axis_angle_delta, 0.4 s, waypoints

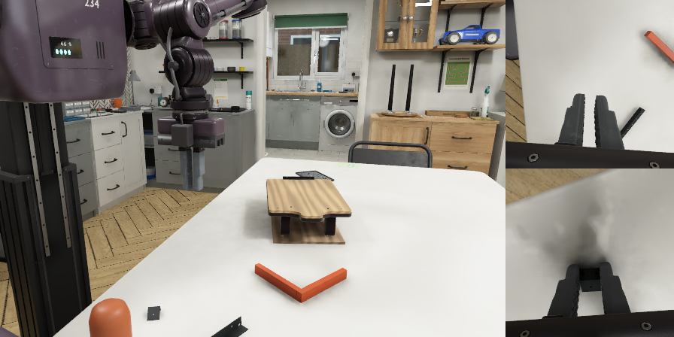R 472 -399 13, 0 0 -100, -6 100 0, 20. L 427 1 202, 0 0 -100, 97 25 0, 10. Base. Camera 859 -492 395, -51 83 -25, 85 52 1

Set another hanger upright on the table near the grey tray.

right position: -0.1 5.2 9.2; rotation: 0.48 -0.23 0.85 23.9; gripper: 0.0
left position: 0.0 0.0 0.0; rotation: -0.93 -0.35 0.08 0.1; gripper: 1.0
base: 0.0 0.0 0.0
